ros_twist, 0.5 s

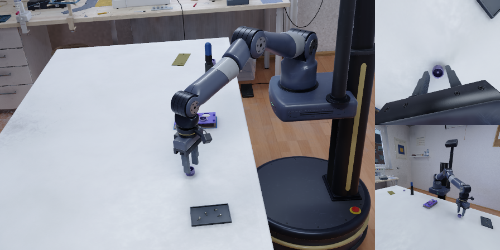R 504 505 38, 0 0 -100, 50 87 0, 42. Base. Camera 443 1707 900, 4 -86 -51, -100 -1 -8

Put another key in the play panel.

twist: {linear: {x: 0.002, y: 0.000, z: -0.021}, angular: {x: 0.00, y: 0.00, z: 0.00}}
gripper: {position: 0.042}
cmd_vel: {linear: {x: 0.000, y: 0.000}, angular: {z: 0.000}}
